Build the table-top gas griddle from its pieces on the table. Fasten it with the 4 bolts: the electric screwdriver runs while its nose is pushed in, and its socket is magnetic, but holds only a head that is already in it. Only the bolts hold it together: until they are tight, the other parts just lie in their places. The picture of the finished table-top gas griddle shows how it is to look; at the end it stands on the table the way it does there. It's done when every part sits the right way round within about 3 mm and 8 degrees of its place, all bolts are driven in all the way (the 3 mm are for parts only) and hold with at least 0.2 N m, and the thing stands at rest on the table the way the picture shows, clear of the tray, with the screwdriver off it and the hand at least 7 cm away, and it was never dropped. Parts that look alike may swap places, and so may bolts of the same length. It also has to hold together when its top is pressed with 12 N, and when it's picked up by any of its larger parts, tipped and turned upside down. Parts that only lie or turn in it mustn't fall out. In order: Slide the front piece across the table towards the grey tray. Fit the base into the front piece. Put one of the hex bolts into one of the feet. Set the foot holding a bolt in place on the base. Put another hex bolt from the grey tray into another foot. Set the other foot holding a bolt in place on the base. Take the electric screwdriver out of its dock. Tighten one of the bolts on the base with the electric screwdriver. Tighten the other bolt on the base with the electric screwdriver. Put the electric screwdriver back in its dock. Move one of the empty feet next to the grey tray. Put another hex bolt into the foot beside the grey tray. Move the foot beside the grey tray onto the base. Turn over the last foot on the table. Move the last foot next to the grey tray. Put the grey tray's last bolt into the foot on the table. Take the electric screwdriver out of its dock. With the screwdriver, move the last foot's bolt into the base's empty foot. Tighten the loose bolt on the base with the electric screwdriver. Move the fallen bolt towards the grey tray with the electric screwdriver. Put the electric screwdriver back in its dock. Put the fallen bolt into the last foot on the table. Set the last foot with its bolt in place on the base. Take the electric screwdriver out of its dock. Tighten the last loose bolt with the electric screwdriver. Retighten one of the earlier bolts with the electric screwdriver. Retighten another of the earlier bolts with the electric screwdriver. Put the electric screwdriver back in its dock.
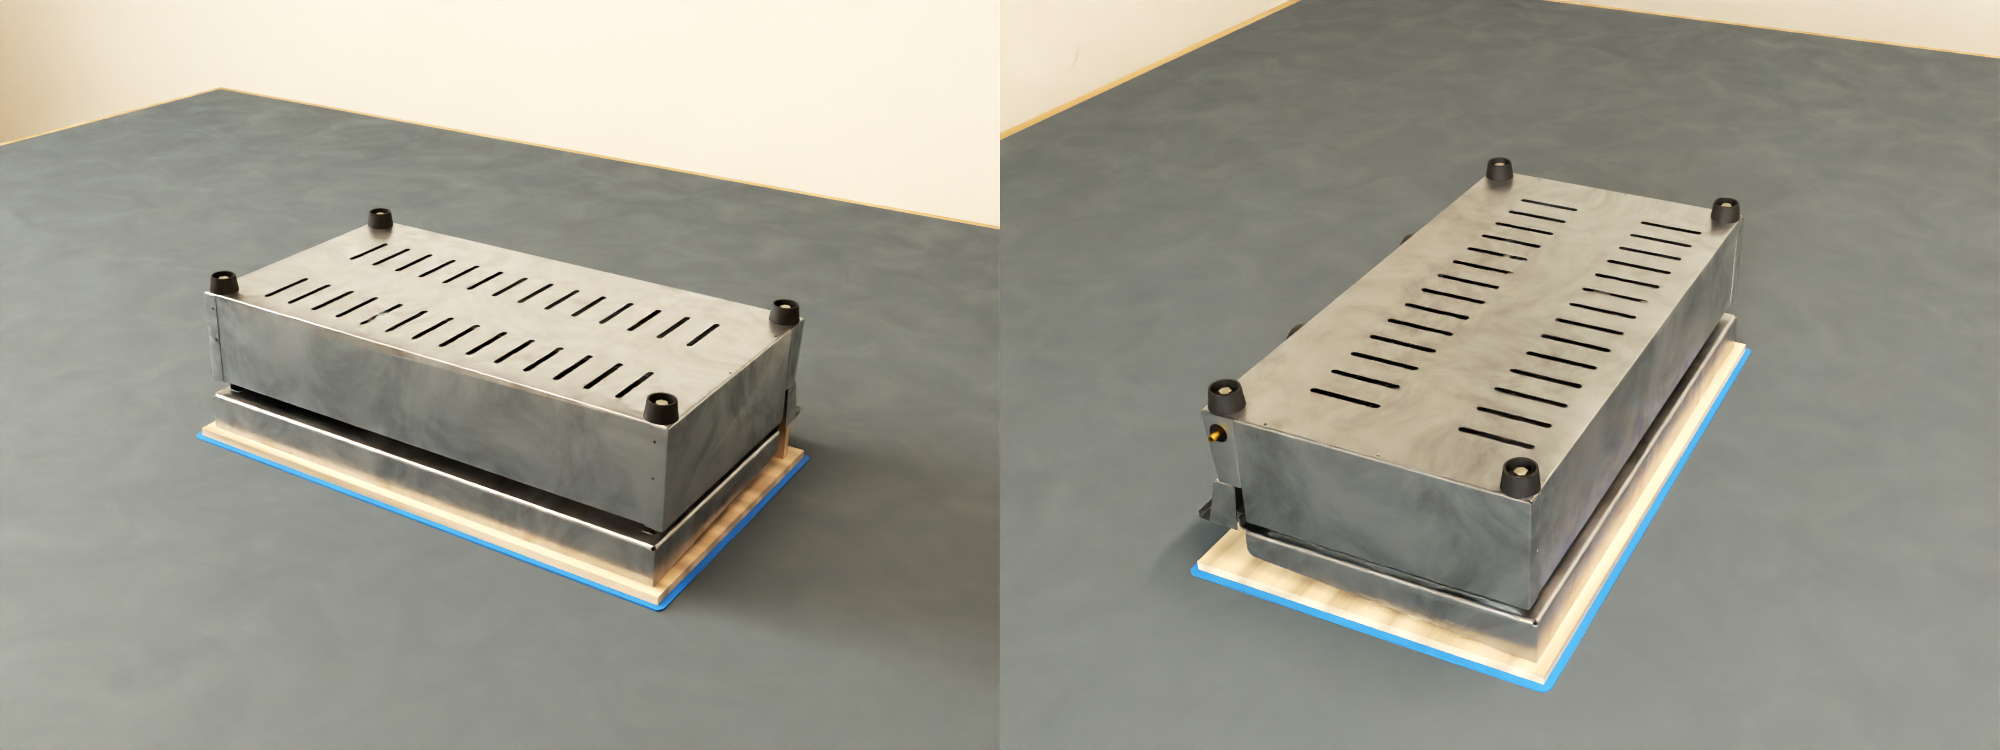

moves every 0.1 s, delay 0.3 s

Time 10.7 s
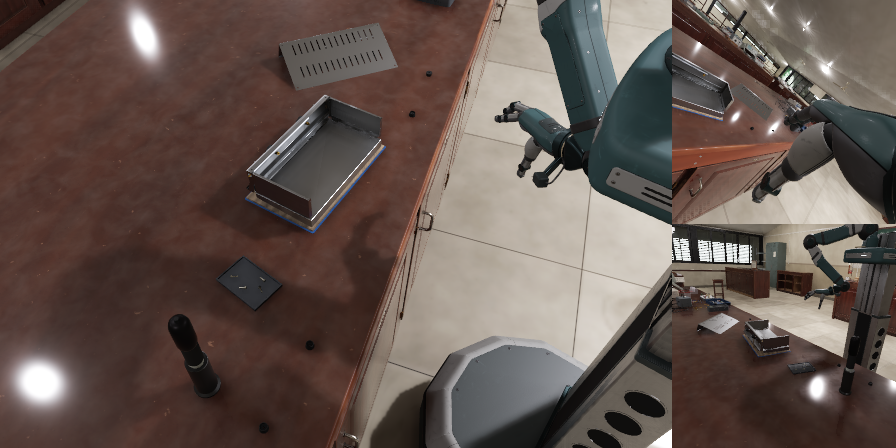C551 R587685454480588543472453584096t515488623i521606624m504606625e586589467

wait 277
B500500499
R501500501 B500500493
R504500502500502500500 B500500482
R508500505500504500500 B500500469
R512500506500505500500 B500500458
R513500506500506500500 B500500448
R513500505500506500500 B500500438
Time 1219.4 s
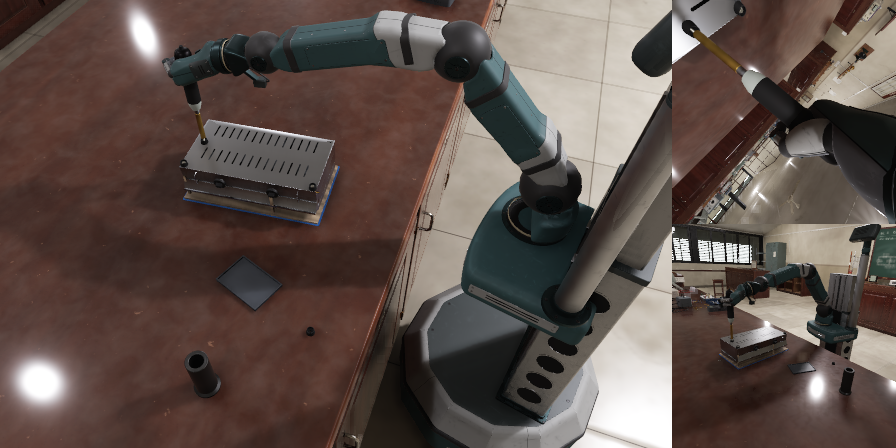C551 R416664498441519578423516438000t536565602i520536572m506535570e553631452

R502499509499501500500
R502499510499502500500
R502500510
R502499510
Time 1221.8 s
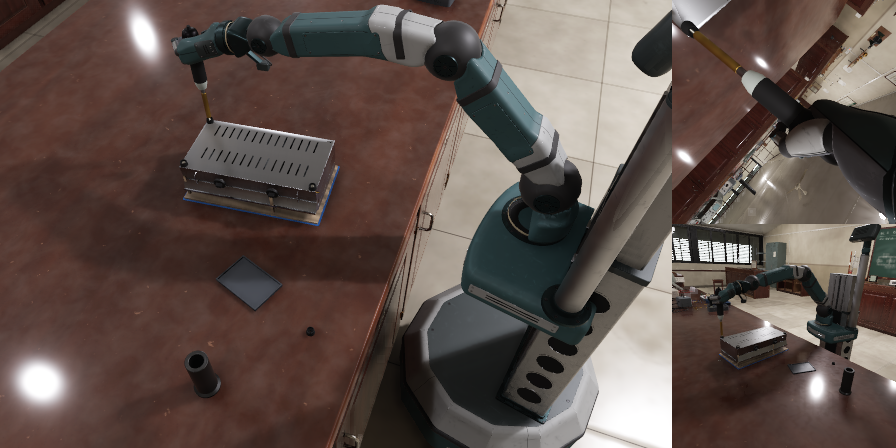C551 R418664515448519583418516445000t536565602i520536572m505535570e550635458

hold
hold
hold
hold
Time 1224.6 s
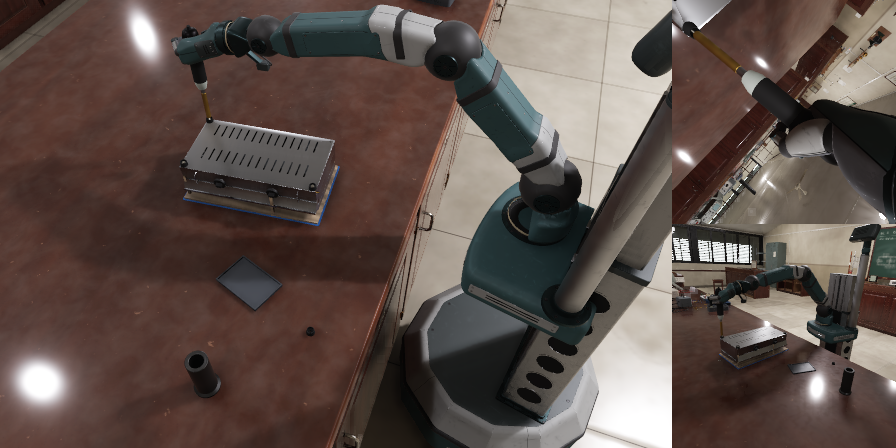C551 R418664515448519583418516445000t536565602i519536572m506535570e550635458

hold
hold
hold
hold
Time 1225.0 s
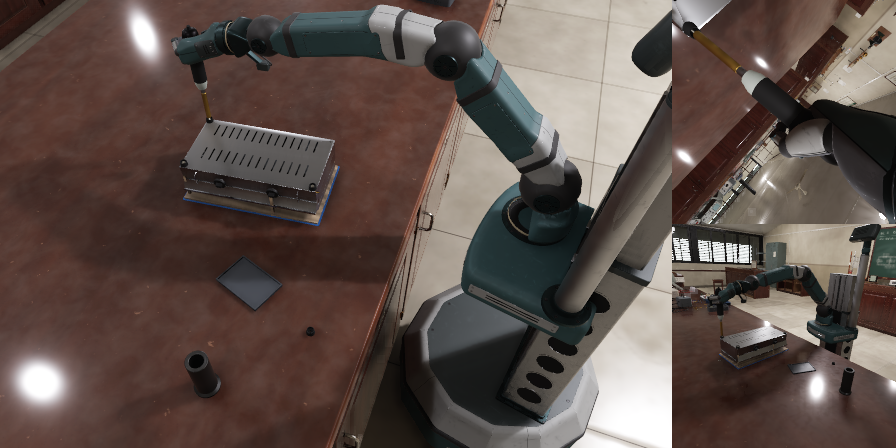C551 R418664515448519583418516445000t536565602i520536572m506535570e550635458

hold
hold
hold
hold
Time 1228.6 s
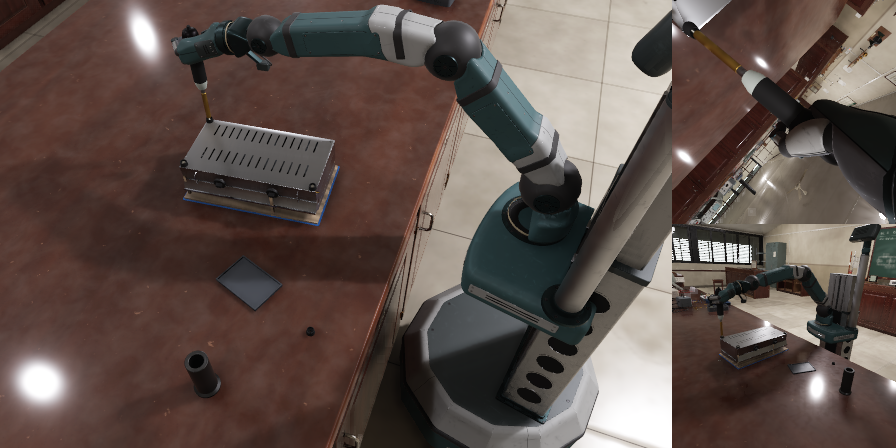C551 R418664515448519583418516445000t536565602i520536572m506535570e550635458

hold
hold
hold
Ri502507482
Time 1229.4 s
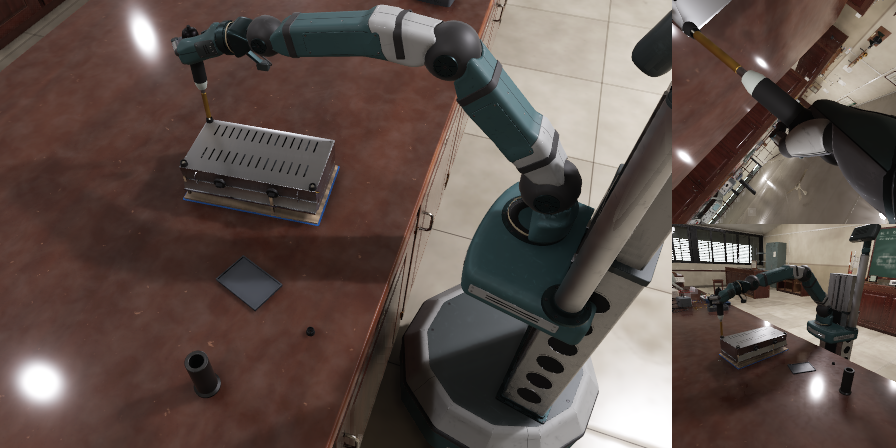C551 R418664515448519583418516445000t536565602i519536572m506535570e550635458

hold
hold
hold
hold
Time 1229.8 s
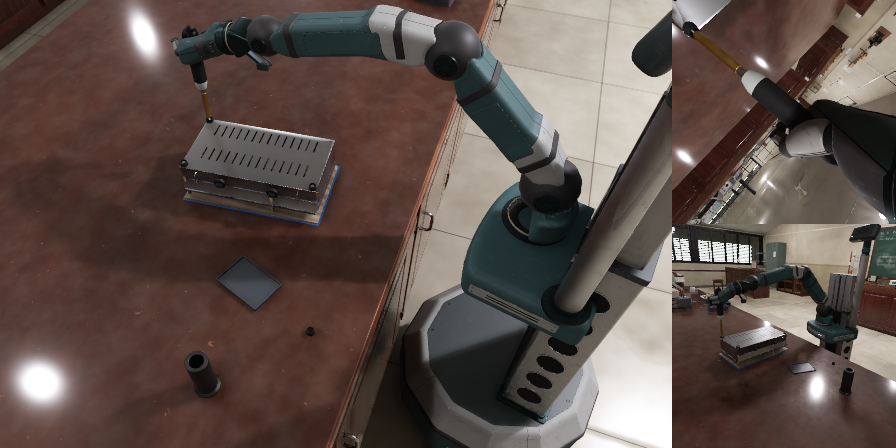C551 R418664515448519583418516445000t536565602i520536572m506535570e550635458

R501500499
hold
hold
hold
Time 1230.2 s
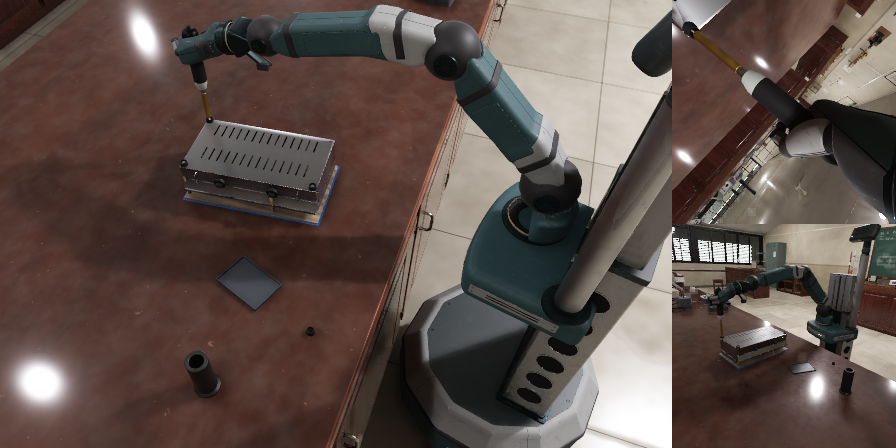C551 R418664515448519583418516445000t536565602i520536572m506535570e550635458

hold
hold
Rm500509483
Ri503507482
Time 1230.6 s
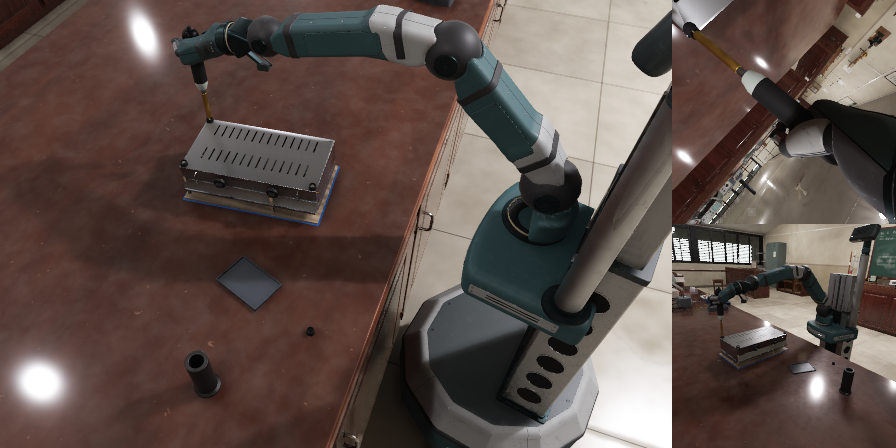C551 R418664515448519583418516445000t536565602i520536572m506535570e551635458

hold
hold
hold
hold
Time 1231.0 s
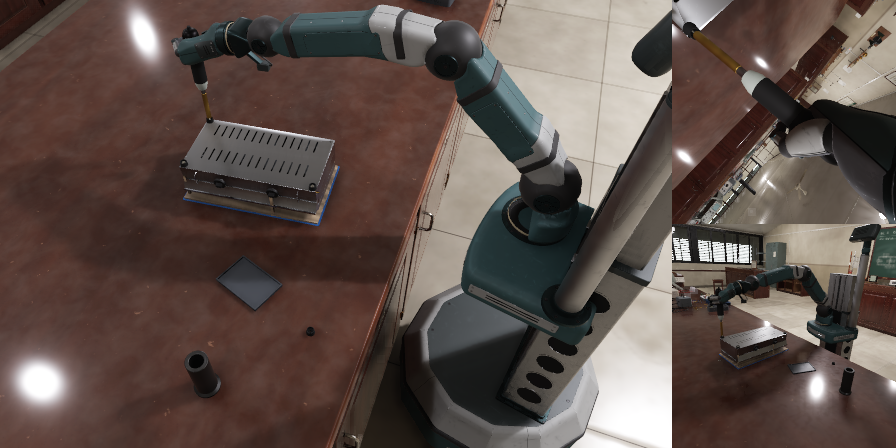C551 R418664515448519583418516445000t536565602i520536572m505535570e551635458

hold
hold
hold
Ri502508482
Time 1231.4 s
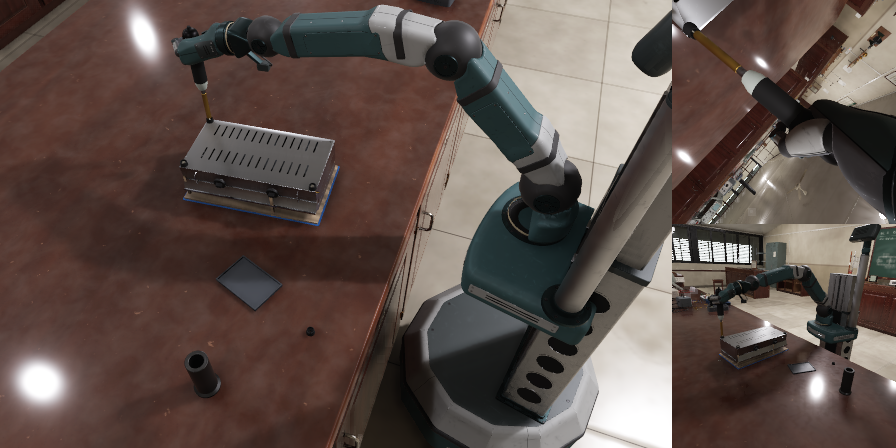C551 R418664515448519583418516445000t536565602i520536572m505535570e551635458

hold
hold
hold
hold
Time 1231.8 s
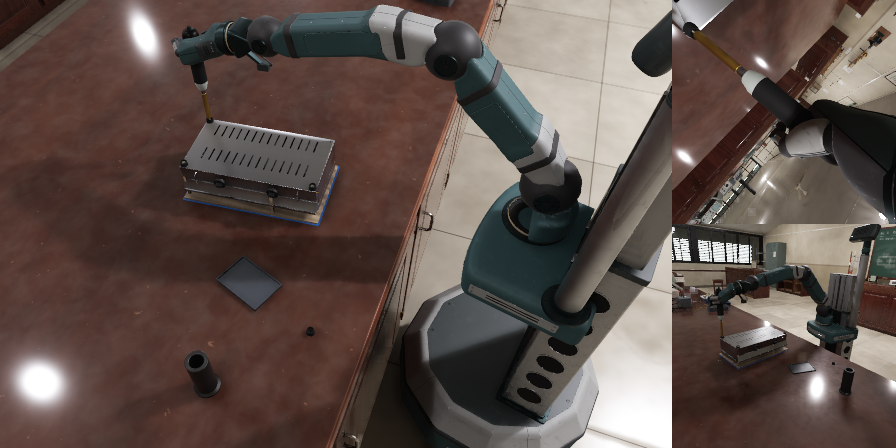C551 R418664515448519583418516445000t536565602i520536572m505535570e551635458

hold
R501500500
hold
R500501499
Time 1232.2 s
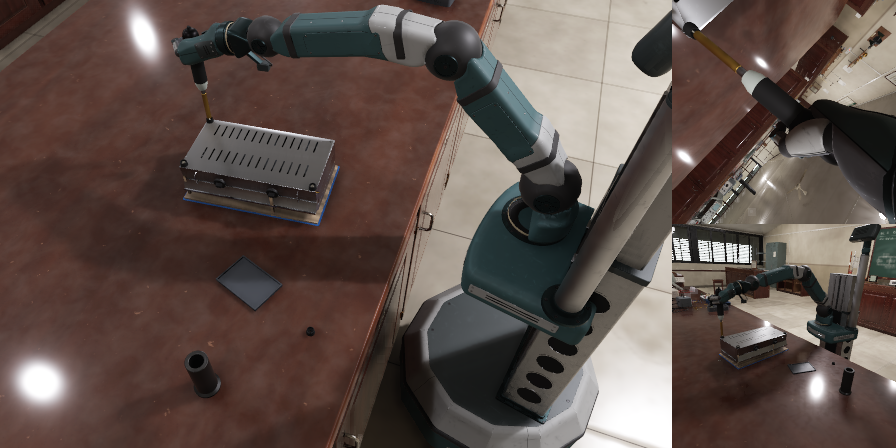C551 R418664515448519583418516445000t536565602i520536572m505535570e551635458

R500501499
hold
hold
R500501500
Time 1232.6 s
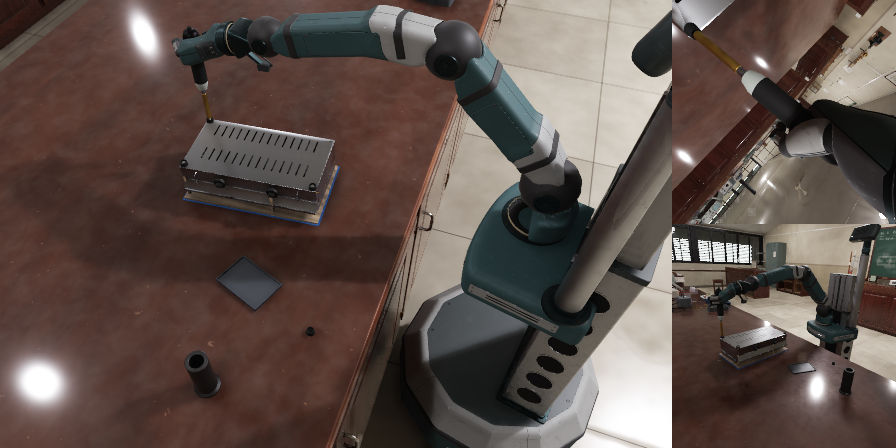C551 R418665515448519583418516445000t536565602i520536572m505535570e550635458

hold
hold
hold
hold
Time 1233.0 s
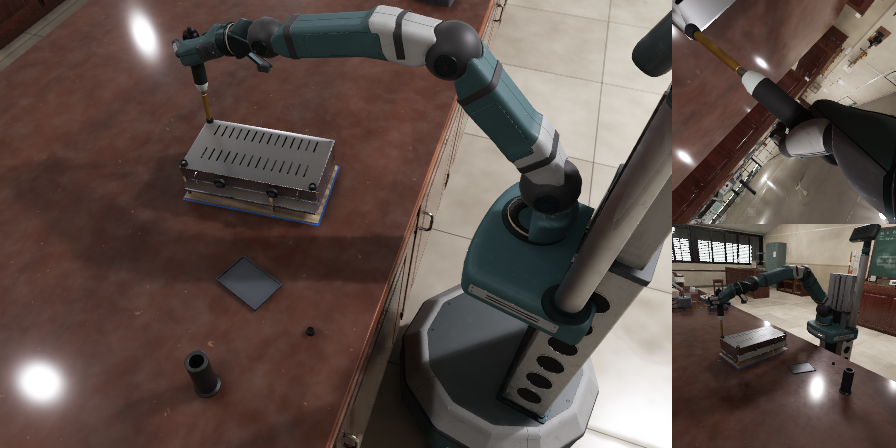C551 R418665515448519583418516445000t536565602i520536572m505535570e550635458

Rm501510483
hold
Ri501508481
hold
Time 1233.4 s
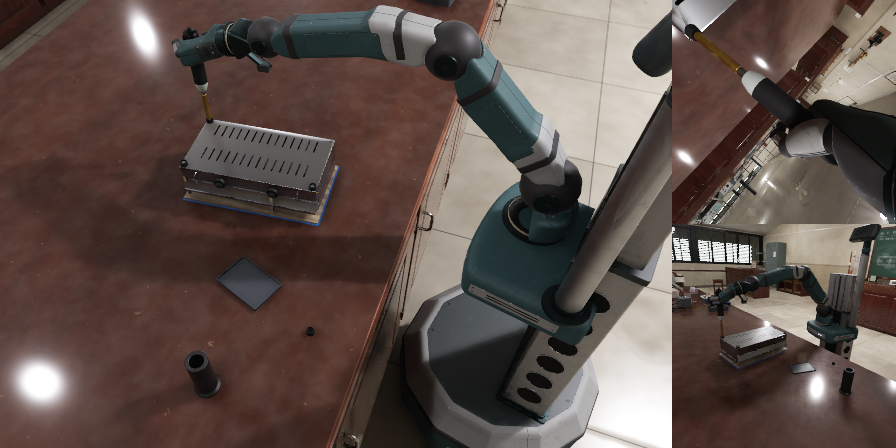C551 R418665515448520583418516445000t536565602i520536572m505535570e550635458

hold
R500500500500500500500
hold
Ri502508482
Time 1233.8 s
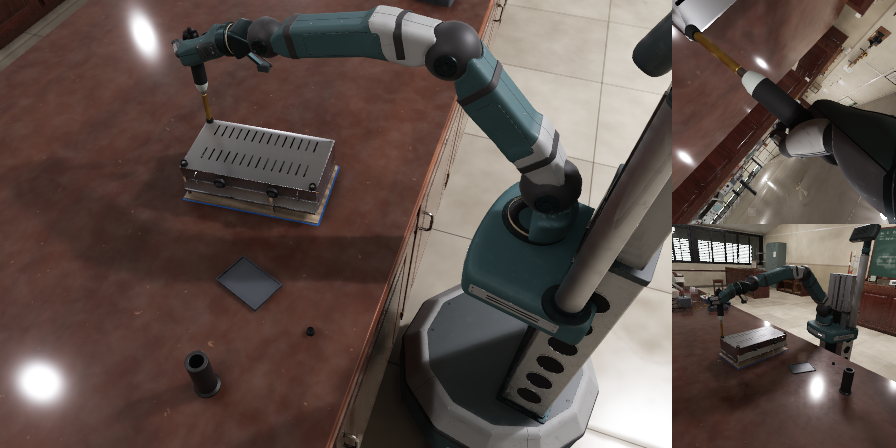C551 R418665515448520583418516445000t536565602i519536571m505535570e550635458

hold
hold
hold
hold
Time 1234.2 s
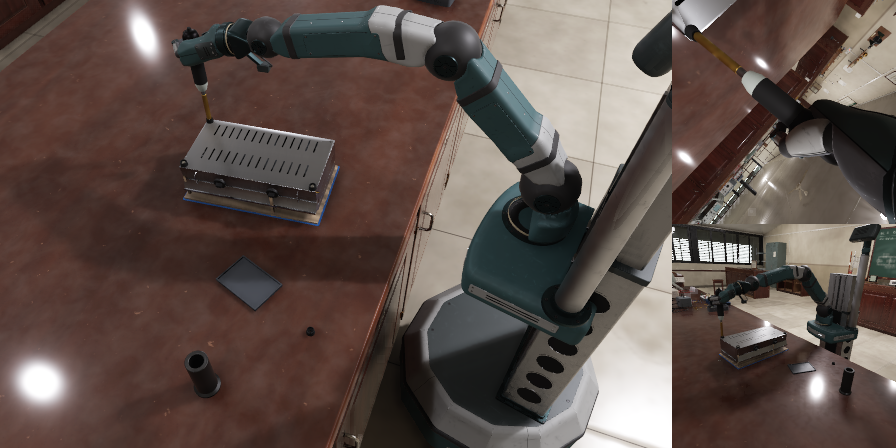C551 R418665515448520583418516445000t536565602i519536572m505535570e550635458

hold
Ri503507482
hold
hold
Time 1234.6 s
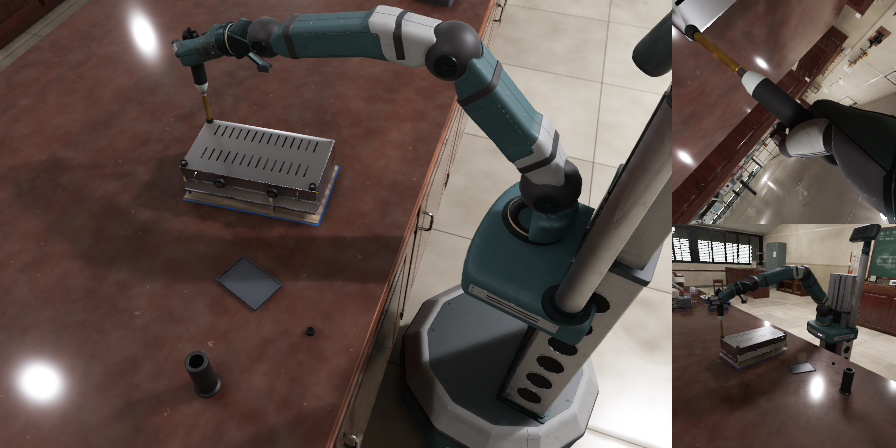C551 R418665515448520583418516445000t536565602i519536572m505535570e550635458

hold
hold
hold
hold
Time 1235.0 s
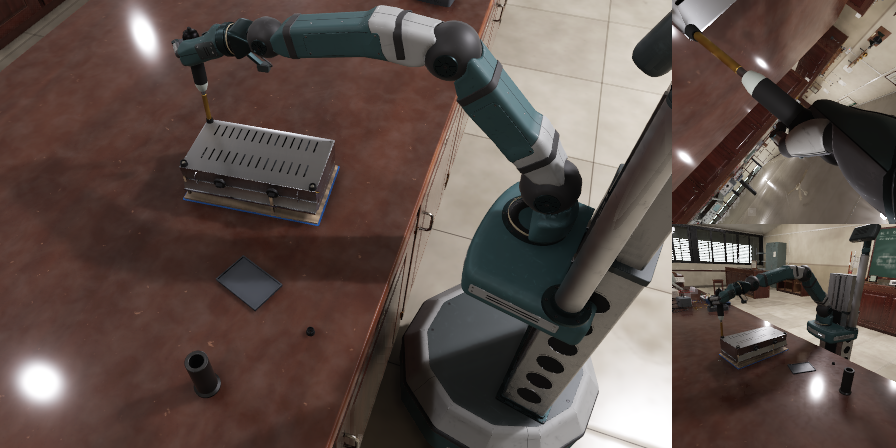C551 R418665515448520583418516445000t536565602i520536572m506535570e550635458

hold
hold
hold
hold
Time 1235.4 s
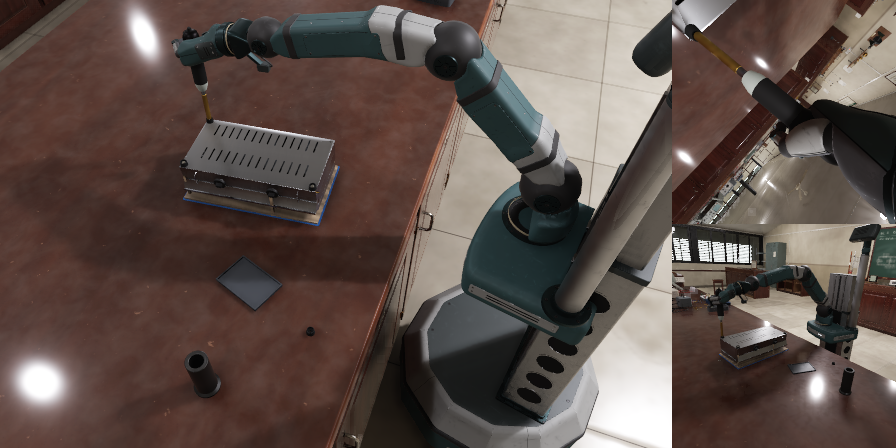C551 R418665515448520583418516445000t536565602i520536572m506535570e550635458

hold
hold
hold
Ri502508482
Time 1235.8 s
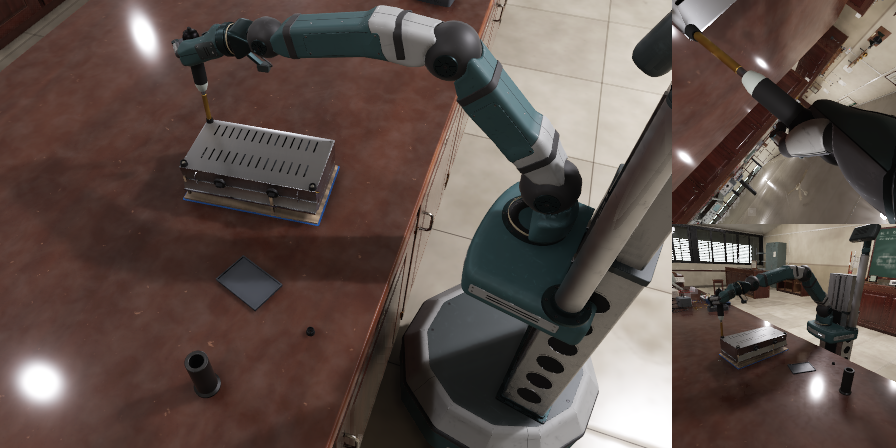C551 R418665515448520583418516445000t536565602i520536572m506535570e550635458

hold
hold
hold
hold
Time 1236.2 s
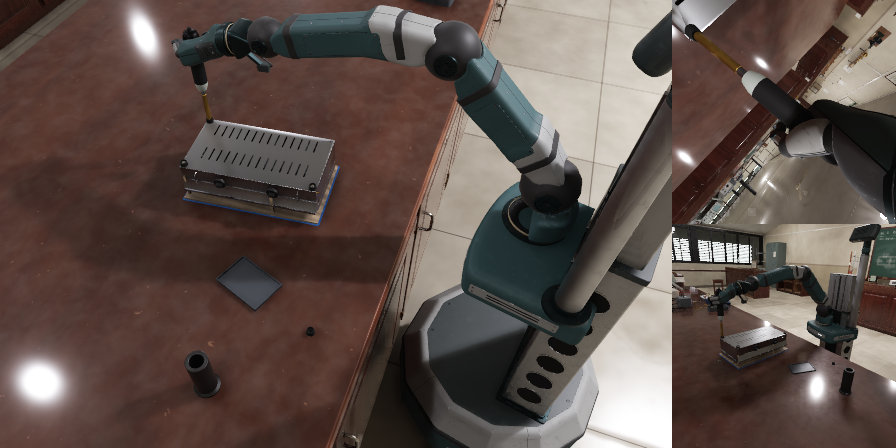C551 R418665515448520583418516445000t536565602i520536572m506535570e550635458

hold
hold
hold
hold
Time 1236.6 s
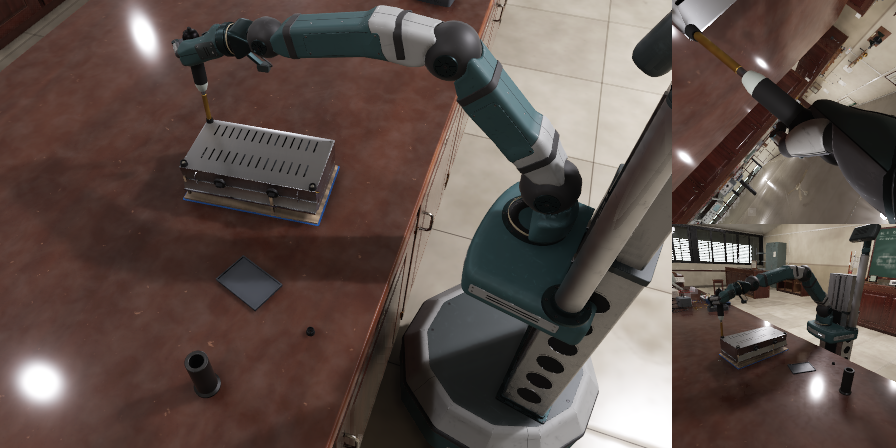C551 R418665515448520583418516445000t536565602i520536572m506535570e550635458

hold
hold
hold
hold
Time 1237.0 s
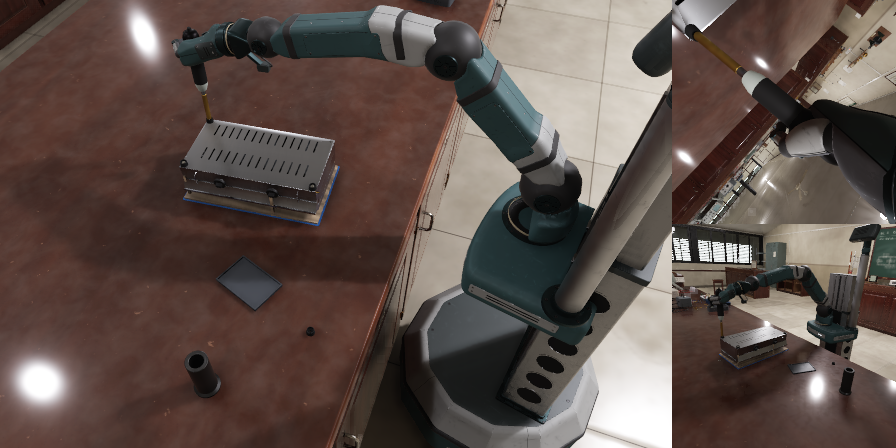C551 R418665515448520583418516445000t536565602i520536572m506535570e550635458

hold
hold
hold
hold
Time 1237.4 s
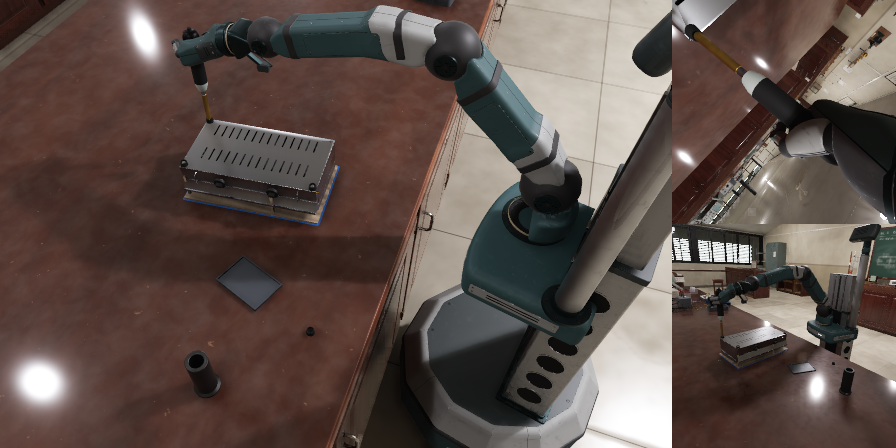C551 R418665515448520583418516445000t536565602i520536572m506535570e550635458

hold
hold
hold
hold
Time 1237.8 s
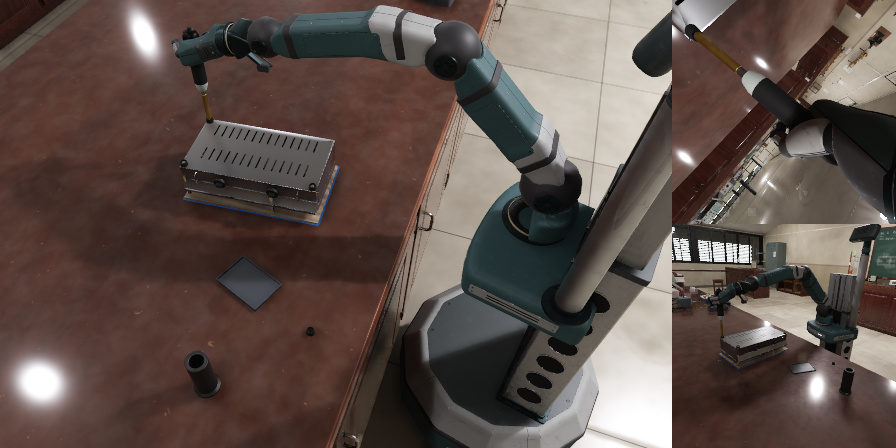C551 R418665515448520583418516445000t536565602i520536572m506535570e550635458

hold
hold
hold
hold
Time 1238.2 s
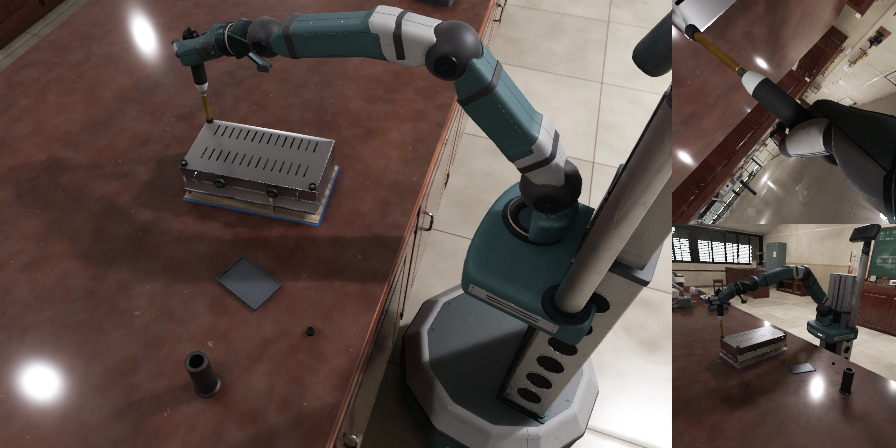C551 R418665515448520583418516445000t536565602i520536572m506535570e550635458

hold
hold
hold
hold
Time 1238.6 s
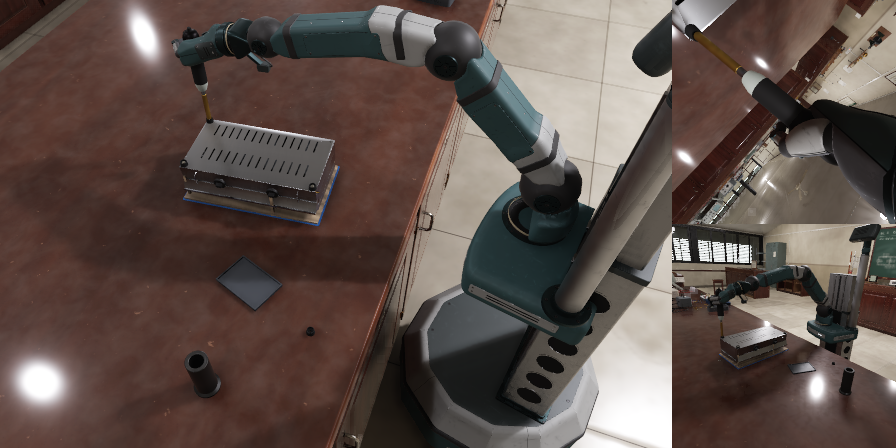C551 R418665515448520583418516445000t536565602i520536572m506535570e550635458

hold
hold
hold
R500502500
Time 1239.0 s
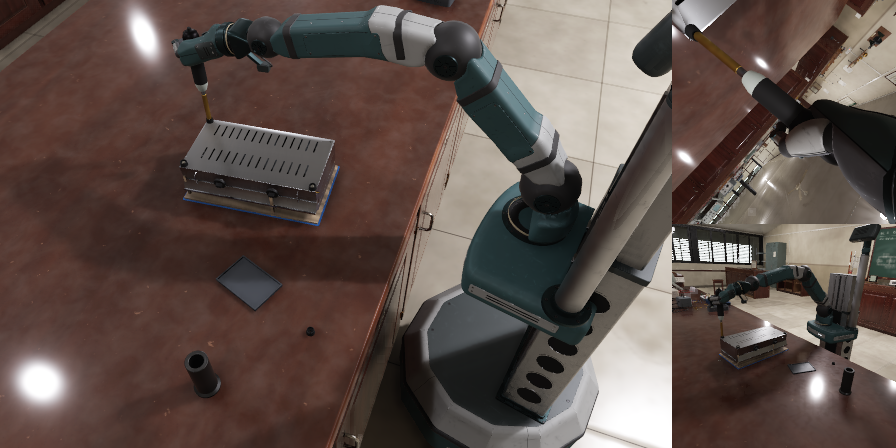C551 R418665515448520583418516445000t536565602i520536572m506535570e550635458

R500503500
R500504500
hold
R500503501
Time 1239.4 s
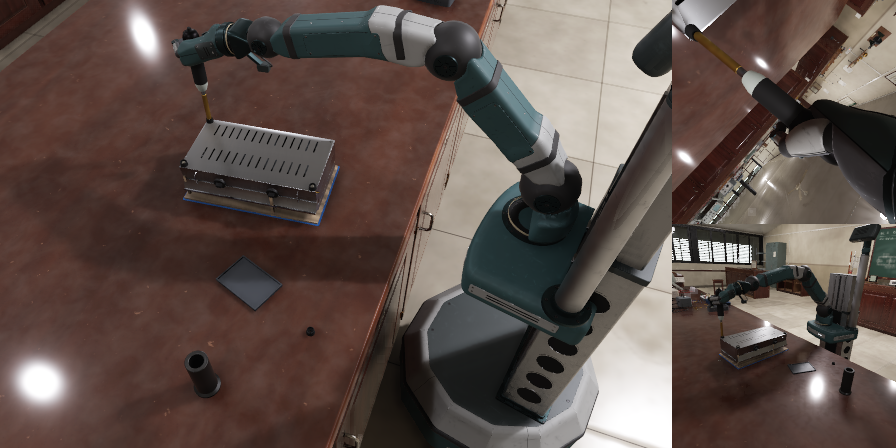C551 R418665515448520583418516445000t536565602i520536572m506535570e550635458

R499504501
hold
R499504501
hold
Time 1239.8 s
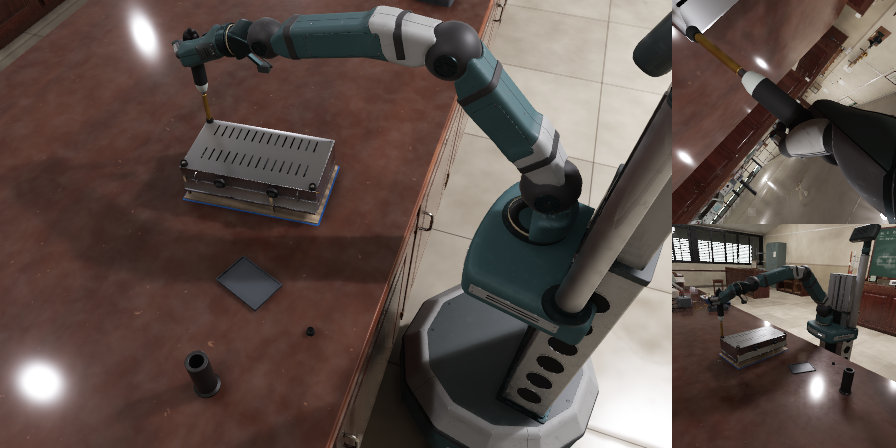C551 R418666515448520583418516445000t536565602i520536572m506535570e550635458

Rm500510483
R500504502
hold
hold
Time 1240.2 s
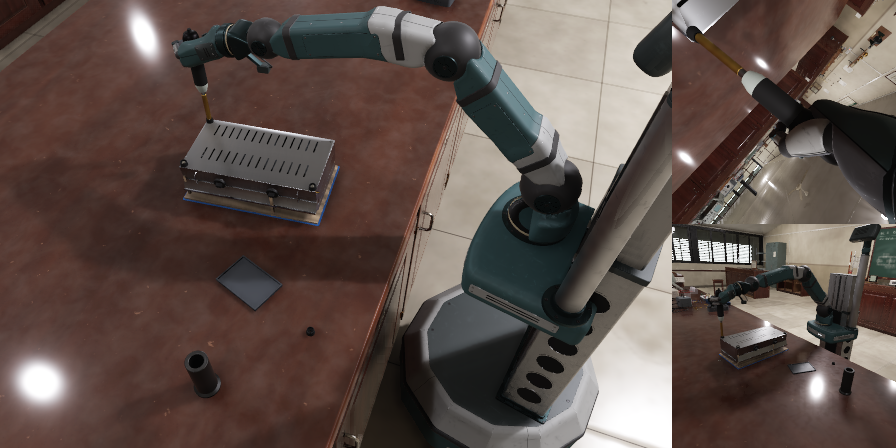C551 R418666515448520583418516445000t536565602i520536572m505535570e550635458

hold
R500504501
hold
hold
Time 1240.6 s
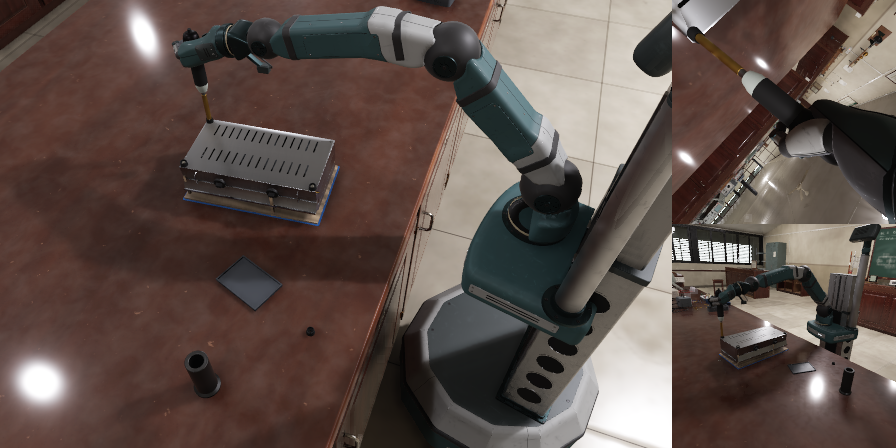C551 R418666515448520583418516445000t536565602i520536572m505535570e550635458

hold
R499504501m501510483
hold
hold
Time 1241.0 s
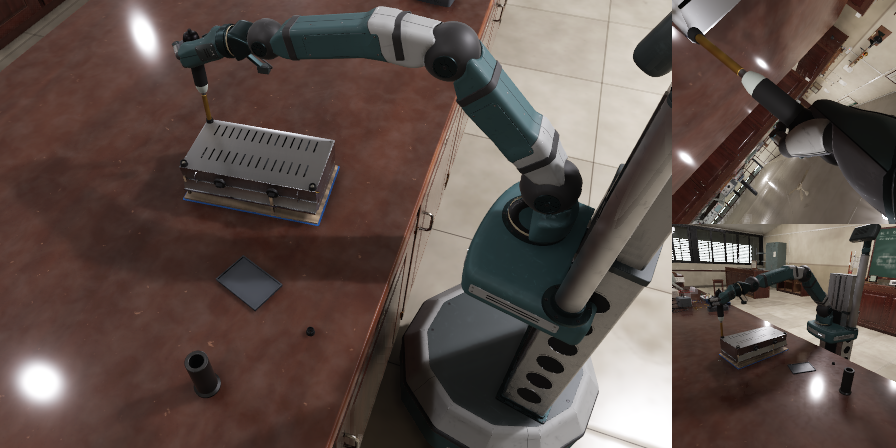C551 R418666515448520583418516445000t536565602i520536572m505535570e550635458

hold
R500504501
hold
hold
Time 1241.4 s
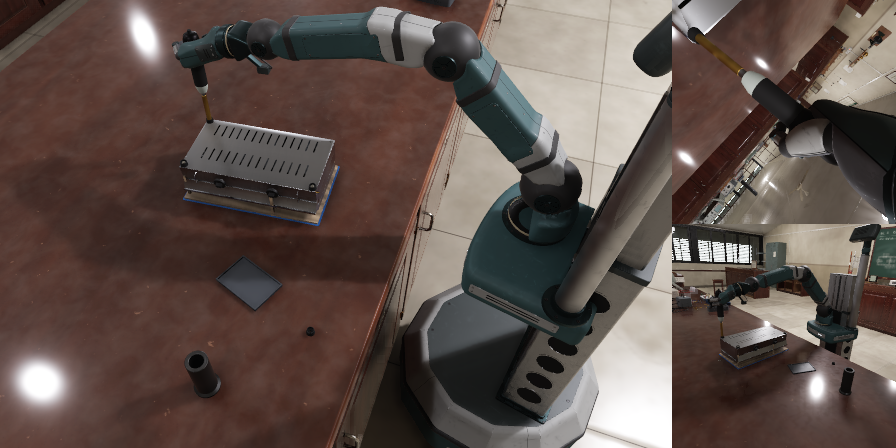C551 R418666515448520583418516445000t536565602i520536572m505535570e550636458

hold
R500504502
hold
hold
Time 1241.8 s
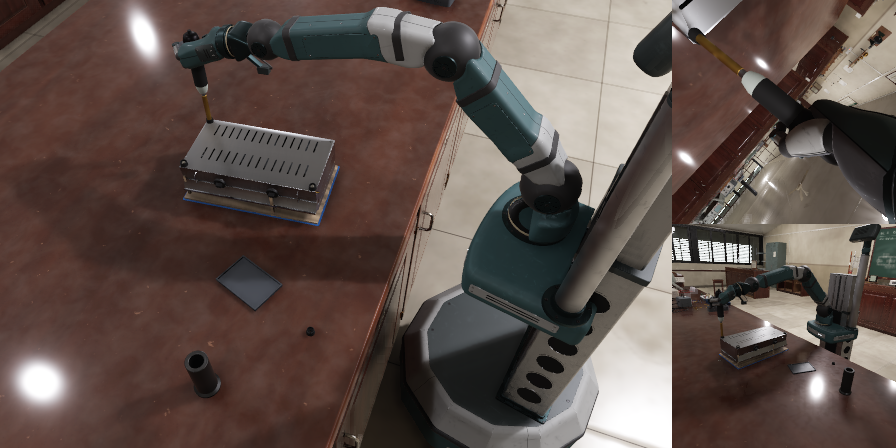C551 R418667515448520583418516445000t536565602i520536572m505535570e550635458

hold
R500504501
hold
hold
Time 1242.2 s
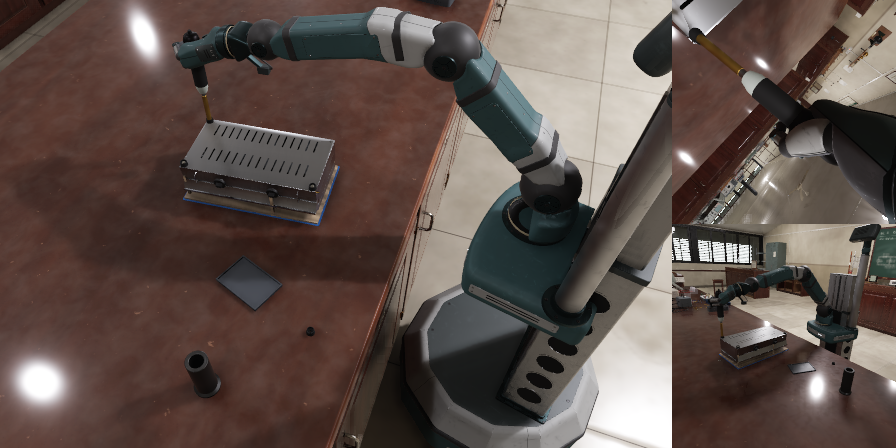C551 R418667515448520583418516445000t536565602i520536572m505535570e550635458

hold
R499504501
hold
R500504501
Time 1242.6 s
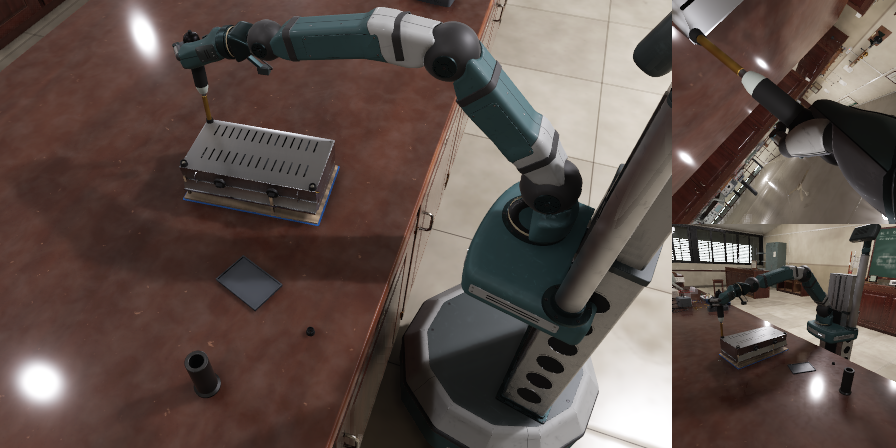C551 R418667515448520583418516445000t536565602i520536572m505535570e550635458

hold
Ri502507481
R500504503
Rm501510483
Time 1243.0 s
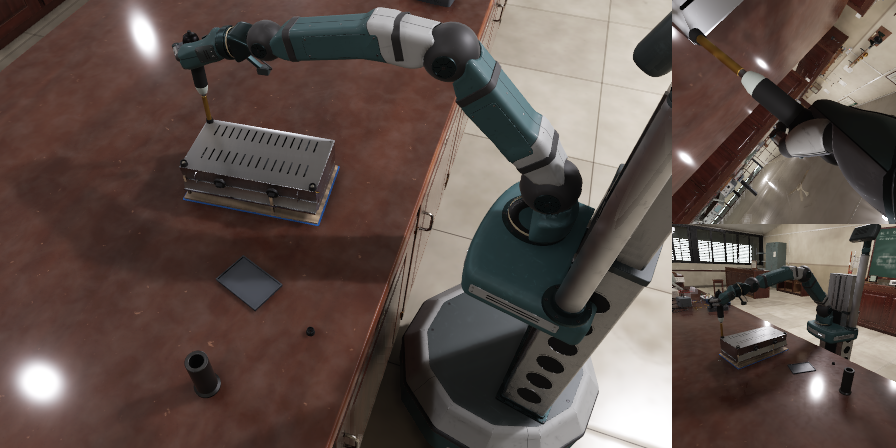C551 R418667515448520583418516445000t536565602i520536572m505535570e550635458

hold
hold
hold
R500505502
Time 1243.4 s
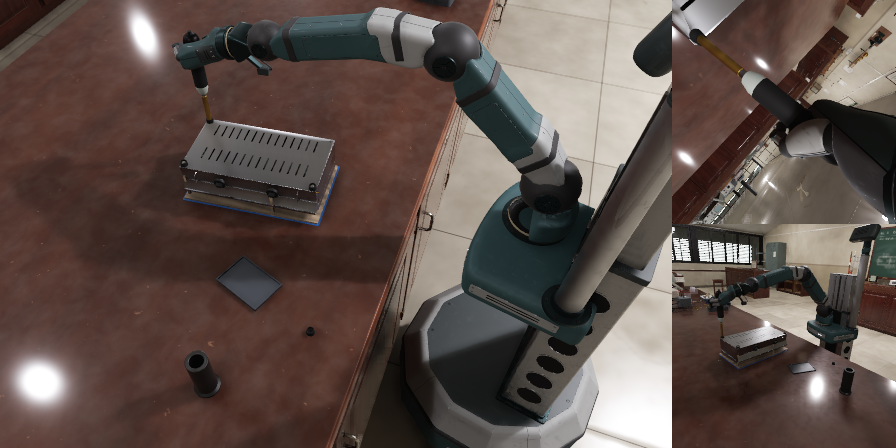C551 R418667515448520583418516445000t536565602i520536572m505535570e550636458

hold
R500504501
hold
hold
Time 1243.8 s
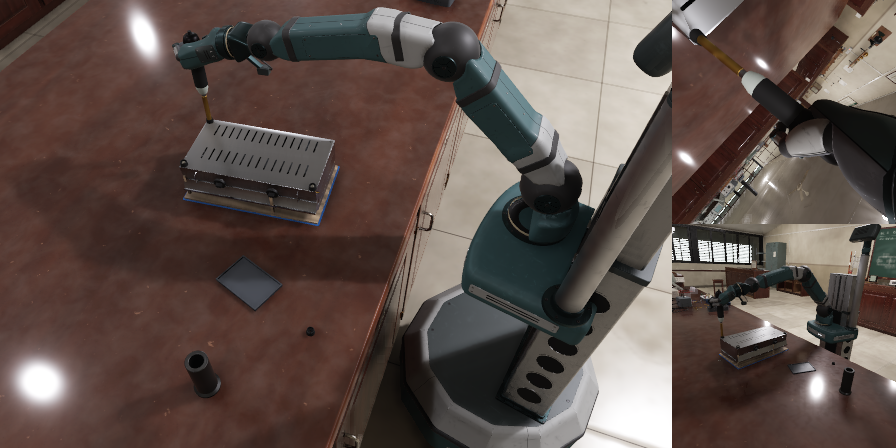C551 R418667515448520583418516445000t536565602i520536572m505535570e550636458

hold
hold
Ri503507482
hold
